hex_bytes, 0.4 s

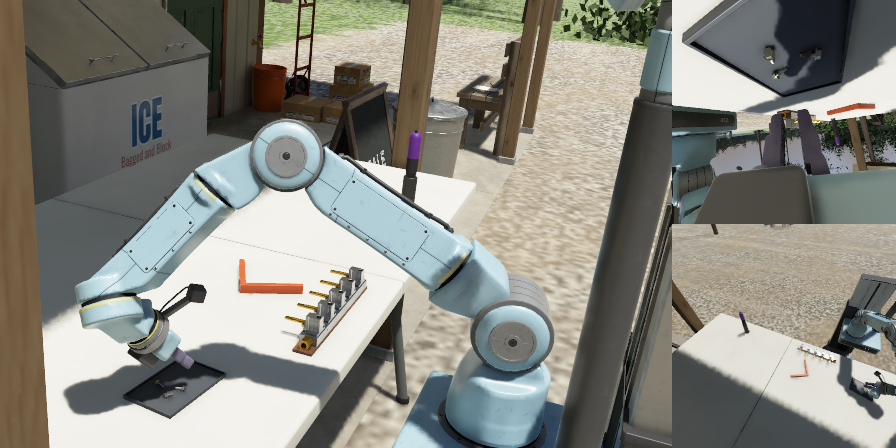R -189 658 1052, 47 75 48, -73 2 68, 14. Base. Camera 720, 3 36 93, 100 -9 0

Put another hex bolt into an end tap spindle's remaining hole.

9E47C07AB7EB743838CCD800800800
